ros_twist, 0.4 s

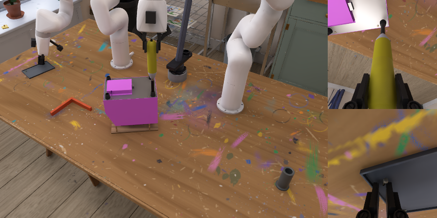R 315 -690 33, 25 -17 -95, 57 82 0, 10. L 384 113 408, 25 13 -96, -50 87 -1, 33. Camera 1132 649 928, -63 -41 -66, -55 84 1

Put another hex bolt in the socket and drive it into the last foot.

right_twist: {linear: {x: 0.026, y: 0.000, z: 0.055}, angular: {x: -0.08, y: 0.26, z: 0.23}}
right_gripper: {position: 0.030}
left_twist: {linear: {x: -0.001, y: -0.003, z: 0.000}, angular: {x: 0.00, y: 0.00, z: 0.00}}
left_gripper: {position: 0.000}
